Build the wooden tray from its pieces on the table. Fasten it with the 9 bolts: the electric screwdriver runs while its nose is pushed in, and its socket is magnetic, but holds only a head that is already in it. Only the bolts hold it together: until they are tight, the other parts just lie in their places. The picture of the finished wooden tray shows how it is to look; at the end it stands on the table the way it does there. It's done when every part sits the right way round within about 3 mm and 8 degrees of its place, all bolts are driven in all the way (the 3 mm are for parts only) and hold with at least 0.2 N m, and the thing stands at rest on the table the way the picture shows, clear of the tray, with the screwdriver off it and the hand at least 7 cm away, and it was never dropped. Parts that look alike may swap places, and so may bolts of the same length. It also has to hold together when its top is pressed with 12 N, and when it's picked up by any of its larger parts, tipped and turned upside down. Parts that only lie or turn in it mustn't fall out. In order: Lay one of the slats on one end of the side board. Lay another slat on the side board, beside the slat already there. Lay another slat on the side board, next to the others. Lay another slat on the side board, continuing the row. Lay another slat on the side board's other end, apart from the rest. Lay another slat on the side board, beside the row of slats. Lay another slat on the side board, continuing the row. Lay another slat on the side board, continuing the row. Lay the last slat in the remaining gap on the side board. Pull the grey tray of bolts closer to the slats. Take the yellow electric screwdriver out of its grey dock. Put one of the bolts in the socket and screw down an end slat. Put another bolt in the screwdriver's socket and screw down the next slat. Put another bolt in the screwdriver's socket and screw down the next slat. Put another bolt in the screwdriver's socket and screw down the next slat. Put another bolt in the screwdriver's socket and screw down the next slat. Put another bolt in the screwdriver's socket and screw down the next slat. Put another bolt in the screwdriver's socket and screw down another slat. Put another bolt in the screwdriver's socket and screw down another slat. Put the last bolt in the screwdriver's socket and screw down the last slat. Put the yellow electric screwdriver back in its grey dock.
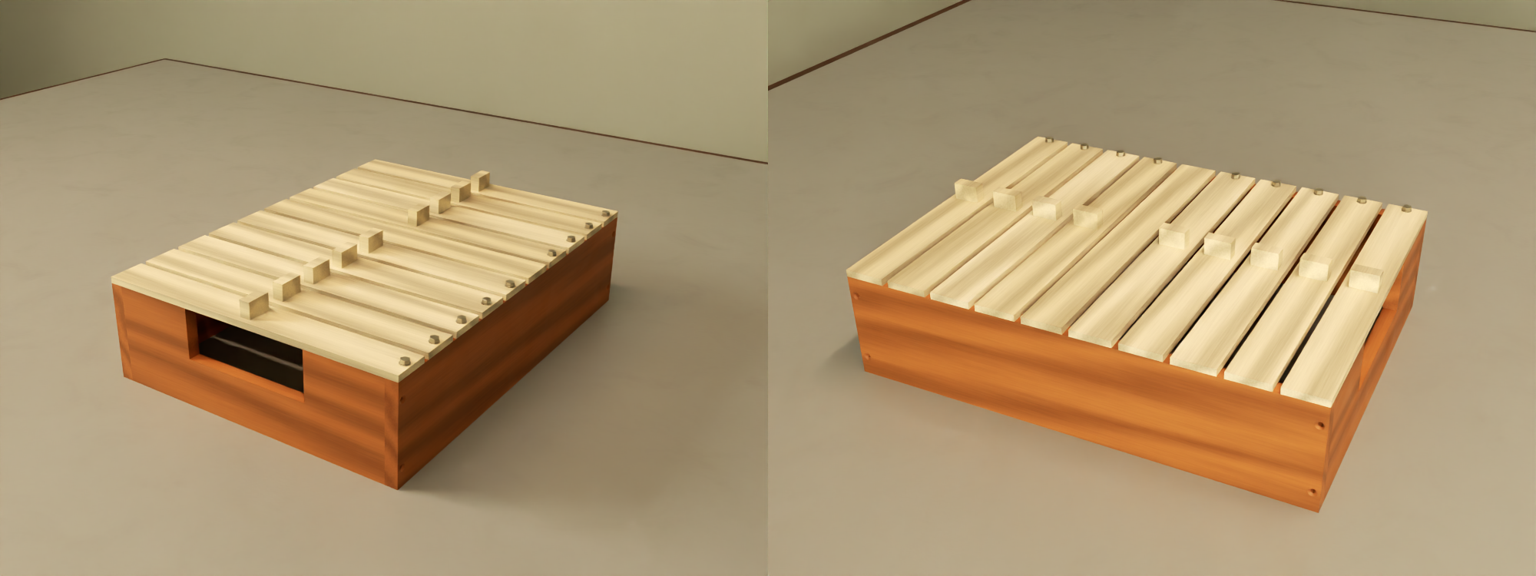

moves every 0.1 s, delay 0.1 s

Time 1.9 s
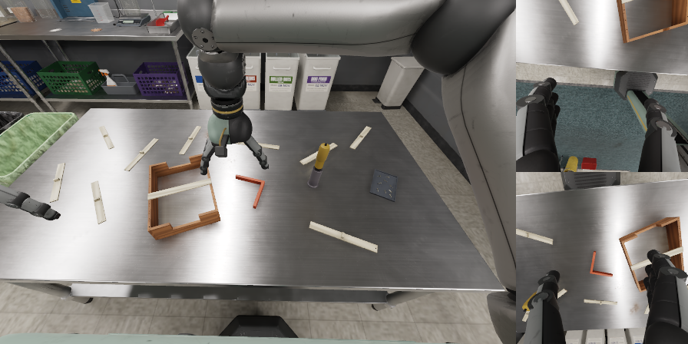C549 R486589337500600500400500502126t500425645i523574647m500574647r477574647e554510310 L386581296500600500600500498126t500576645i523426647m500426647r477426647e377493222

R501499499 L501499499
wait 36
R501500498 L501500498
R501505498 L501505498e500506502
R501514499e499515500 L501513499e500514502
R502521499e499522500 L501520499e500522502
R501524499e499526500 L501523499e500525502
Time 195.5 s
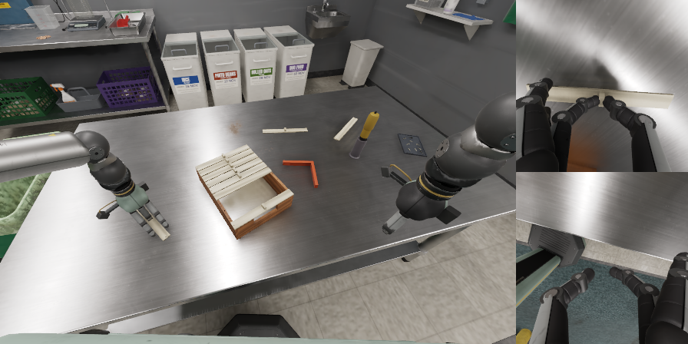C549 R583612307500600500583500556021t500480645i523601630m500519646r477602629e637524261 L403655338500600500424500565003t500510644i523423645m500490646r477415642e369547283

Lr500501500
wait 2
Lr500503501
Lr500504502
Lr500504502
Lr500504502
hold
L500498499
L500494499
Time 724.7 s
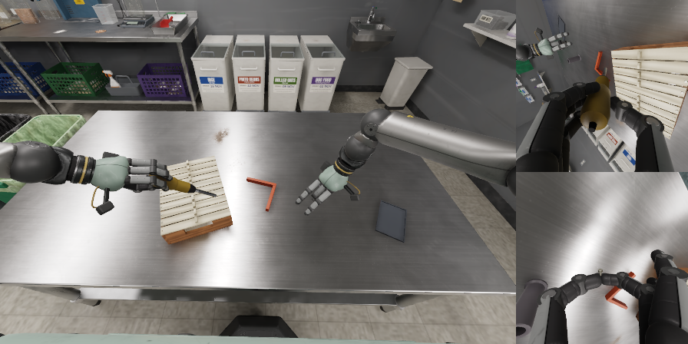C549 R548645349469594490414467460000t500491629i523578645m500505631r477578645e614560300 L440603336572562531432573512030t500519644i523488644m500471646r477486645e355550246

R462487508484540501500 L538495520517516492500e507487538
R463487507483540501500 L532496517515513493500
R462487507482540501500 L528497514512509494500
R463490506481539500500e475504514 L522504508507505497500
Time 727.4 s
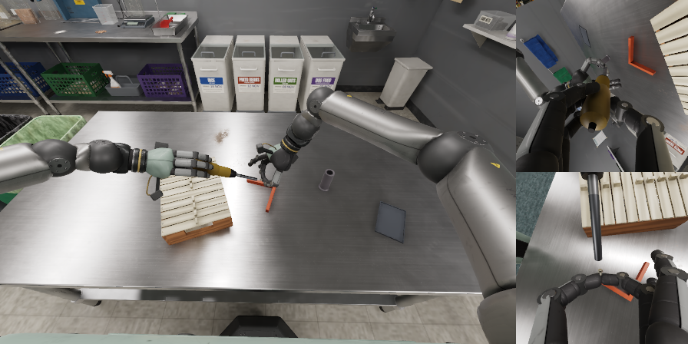C549 R504633359449585485470500596000t500491629i523578645m500505631r477578645e589563313 L462605347586544525449572547030t500519644i523488644m500471646r477486645e360547265

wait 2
L502499499
L505500500
L507501500t500473487
L507501500
R501498499 L506501500
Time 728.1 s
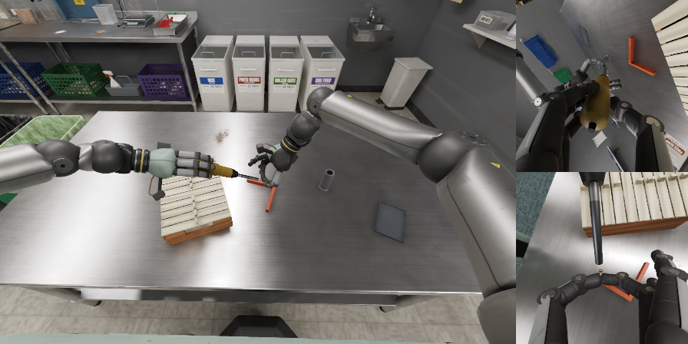C549 R504633359449585485470500595000t500491629i523578645m500505631r477578645e589563313 L464606347586544525449572547030t500519644i523488644m500471646r477486645e361547267

L506502501
L506502500
L506502500
L506502500
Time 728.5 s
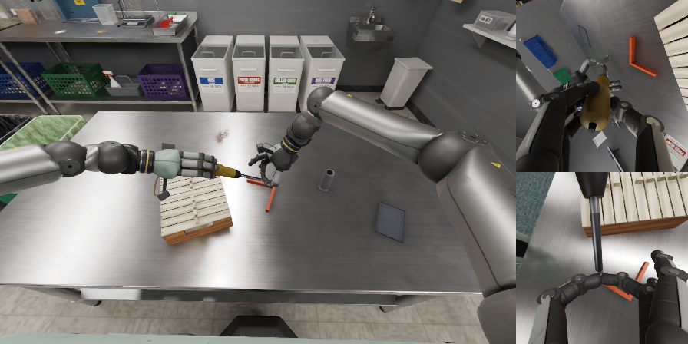C549 R504633359450585485470500596000t500491629i523578645m500505631r477578645e589563313 L466607348586544525449572547030t500519644i523488644m500471646r477486645e362547269

L506502500
L507502500
L507502500
L506502500
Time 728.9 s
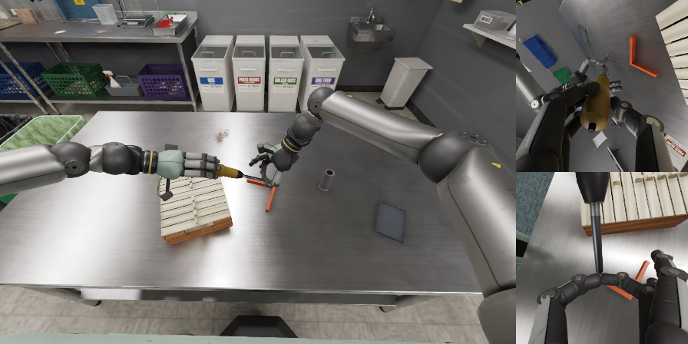C549 R505633359450585485471500596000t500491629i523578645m500505631r477578645e589563313 L467608348586544525449572547030t500519644i523488644m500471646r477486645e363547270

hold
R497497498
R497496498 Li500503499
R497497498 L504501498
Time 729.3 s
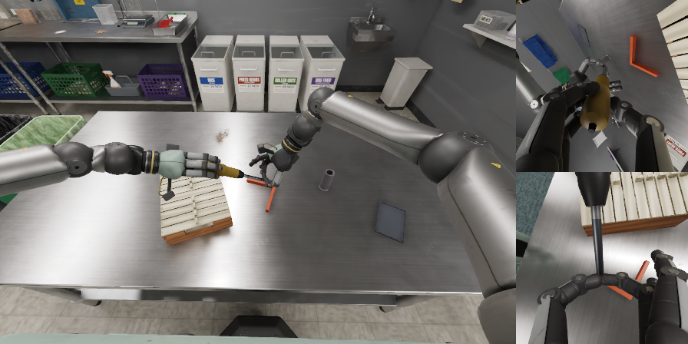C549 R505633359450585485471500596000t500491629i523578645m500505630r477578645e589563313 L468608349586544525449572547030t500519644i523488644m500471646r477486645e363548271

hold
L503499497
L500497497
L499496497
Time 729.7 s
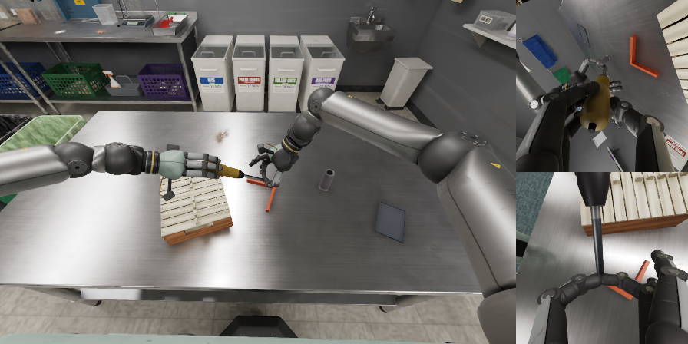C549 R505633359450585485471500596000t500491629i523578645m500505630r477578645e589563313 L467608348586544525449572547030t500519644i523488644m500471646r477486645e363547270

R498497497500500500500 Lr500507497
R499497498
L502499498
hold
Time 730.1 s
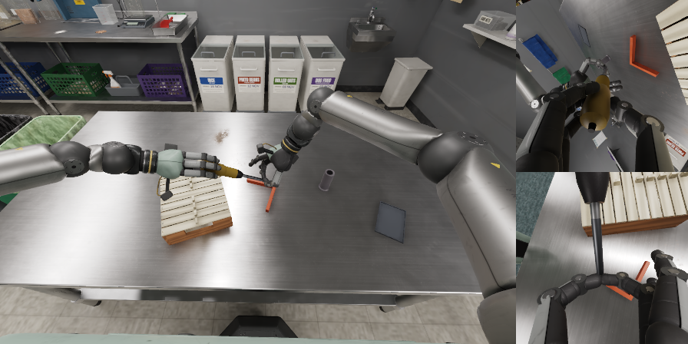C549 R505633359450585485471500596000t500491629i523578645m500505630r477578645e589563313 L467608348586544525449572547030t500519644i523488644m500471646r477486645e362547270

hold
hold
hold
hold
hold
hold
hold
hold
hold
hold
hold
Rt500506497
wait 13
Rt500504497m500493496
Rt500502499m500497499 L501499499
Rt500499500m500501500 L500498498
R499499498
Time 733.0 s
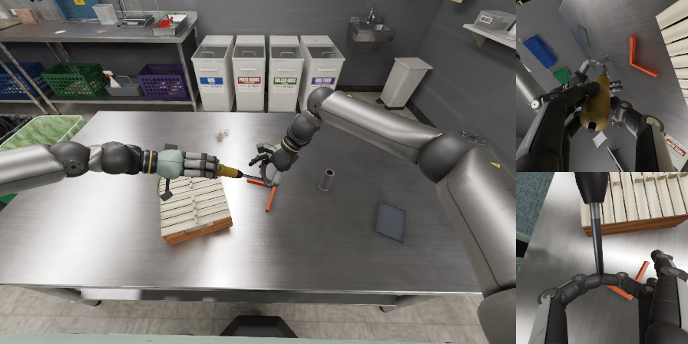C549 R505633359450585484471500596000t500491629i523578645m500505631r477578645e589563313 L467608348586544525449572547030t500519644i523488644m500471646r477486645e362547269

Rt500499500 L500498498
R501500499t500498500m500502500 L499497498
R503501500t500496500m500503500 L497496497
R505502500t500493500i500507496m500508500r500507497 L494494496
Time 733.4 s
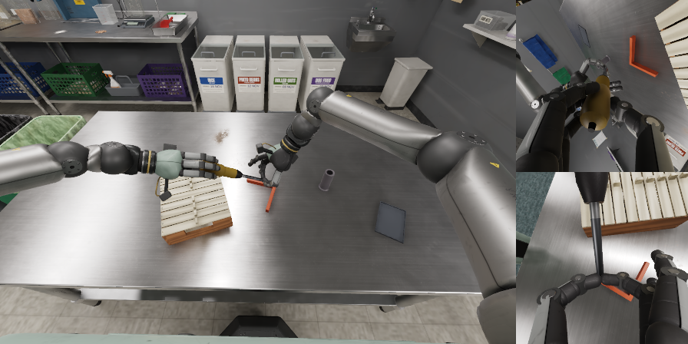C549 R504633359450585484471500596000t500490629i523578645m500506630r477578645e588563313 L466607348586544525449572547030t500519644i523488644m500471646r477486645e362547268

R507503500i500514492r500514492 L491492495
R509502497t500497500i500514492r500514492 L491493496498500500500
R512500493501500498500i500513491r500513491 L492496497495499501500
R519497487502500496500i500512491r500511492e518490495 L487498498490498503500i500502500
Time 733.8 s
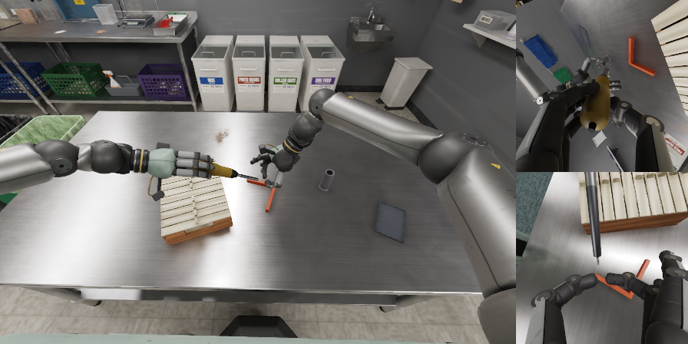C549 R507634359450585485471500596011t500484629i523591638m500513630r477591638e591564312 L462605346586545524449573546030t500519644i523488644m500471646r477486645e361547265

R527496481502500495500i500510493r500509494 L479498498485496505500e501491500
R534495476502500494500r500506496 L472498497480494507500i500503499
R537495473502500493500r500504497e530484486 L469497496477493508500
R540497471501500492500 L466500495475492509500e505488507
